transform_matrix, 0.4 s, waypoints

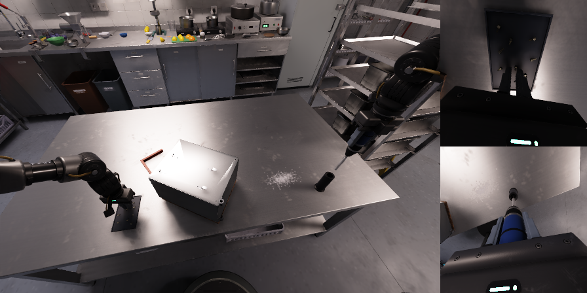R 543 -492 1077, 0 0 -100, 0 -100 0, 37. L 448 409 775, 0 0 -100, 1 100 0, 11. Base. Camera 131 -2 1500, 68 0 -73, -1 -100 0
right matrix: 1.000 -0.003 -0.002 0.543 -0.003 -1.000 0.000 -0.492 -0.002 0.000 -1.000 1.077; gripper: 0.037
left matrix: -1.000 0.006 0.001 0.448 0.006 1.000 -0.002 0.409 -0.001 -0.002 -1.000 0.775; gripper: 0.011
base: 0.000 0.000 0.000

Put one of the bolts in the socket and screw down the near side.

right matrix: 1.000 -0.003 0.000 0.542 -0.003 -1.000 0.000 -0.491 0.000 0.000 -1.000 1.079; gripper: 0.000
left matrix: -1.000 0.006 0.001 0.448 0.006 1.000 -0.004 0.410 -0.001 -0.004 -1.000 0.774; gripper: 0.006
base: 0.000 0.000 -0.001
